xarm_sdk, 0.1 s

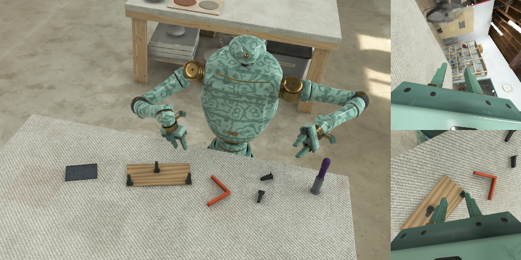R 424 -219 176, -11 35 -93, 29 91 31, 42. L 517 280 368, 87 -49 -5, -18 -41 90, 42. Base. Camera 1770 53 1441, -75 -12 -65, -21 98 7
right.set_servo_cartesian([424.5, -219.0, 175.6, 161.6, -11.5, 166.2])
right.set_gripper_position(325)
left.set_servo_cartesian([516.9, 280.1, 368.4, 93.0, -26.2, 59.5])
left.set_gripper_position(323)
base.move(0.0, 0.0, 0.0)

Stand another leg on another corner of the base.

right.set_servo_cartesian([424.4, -218.8, 175.4, 161.5, -11.6, 166.1])
left.set_servo_cartesian([517.9, 272.4, 357.3, 100.3, -23.7, 65.9])
